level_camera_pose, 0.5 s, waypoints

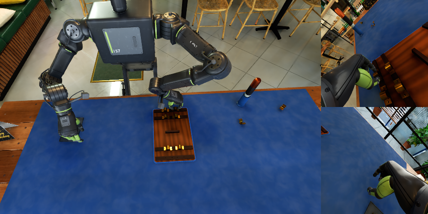R -387 691 289, 0 100 0, 22 0 -98, 23, tips 16 20 124, 15 74 126, 7 43 74, -10 40 66, -21 39 59. L 68 793 493, 0 100 1, -100 0 -6, 6, tips 15 -31 124, 16 -62 125, 7 -44 66, -10 -42 58, -21 -41 53. Base. Camera 824, -2 85 53, 100 2 0
R403673322500600500522500402023t500500500i500500500m500500500r500500500l500500500 L517698373500600501400500494006t500500500i500500500m500500500r500500500l500500500 B500500500

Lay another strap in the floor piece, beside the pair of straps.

Rl501500499 L517699373500600501400500494000t500498500i500502500
